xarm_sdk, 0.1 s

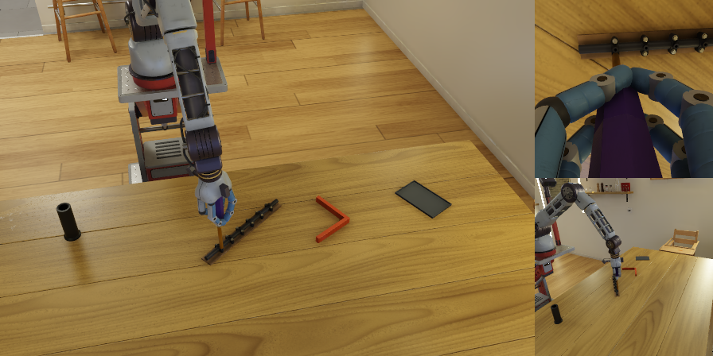R 800 110 145, -2 10 -99, -60 80 9, 0, tips 22 0 143, 18 9 146, -18 4 143, -18 -6 146. Base. Camera 1806 4 1125, -74 17 -64, 22 98 1
arm.set_servo_cartesian([800.3, 109.9, 145.2, 174.7, 2.4, -143.3])
arm.set_gripper_position(0)
arm.move_thumb(21.7, 0.1, 143.1)
arm.move_index(18.4, 8.7, 146.3)
arm.move_middle(-18.4, 3.7, 142.9)
arm.move_ring(-18.4, -5.5, 145.5)
base.move(0.0, 0.0, 0.0)

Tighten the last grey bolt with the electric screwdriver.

arm.set_servo_cartesian([799.3, 110.5, 140.1, 174.5, 2.4, -143.3])
arm.move_thumb(18.5, 19.6, 130.2)
arm.move_index(18.4, -28.5, 120.9)
arm.move_middle(-18.4, -25.0, 123.1)
arm.move_ring(-18.4, 28.7, 121.1)
